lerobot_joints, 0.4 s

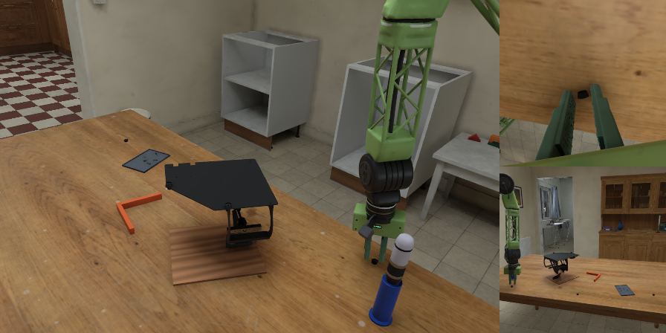R joints -6 45 140 72 3 32, 561 64 20, -11 3 -99, 98 -14 -11, 22. Torso joints 651. Base. Camera 708 815 643, 20 -85 -48, -96 -26 5
{"j1.pos": -6.2, "j2.pos": 45.4, "j3.pos": 139.6, "j4.pos": 72.0, "j5.pos": 2.5, "j6.pos": 31.7, "grip.pos": 21, "t1.pos": 650.6, "forward.pos": 0.0, "left.pos": 0.0, "turn_left.pos": 0.0}

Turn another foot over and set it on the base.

{"j1.pos": -11.9, "j2.pos": 46.3, "j3.pos": 141.2, "j4.pos": 67.5, "j5.pos": -10.3, "j6.pos": 43.3, "grip.pos": 21, "t1.pos": 650.7, "forward.pos": 0.1, "left.pos": -0.1, "turn_left.pos": 0.0}
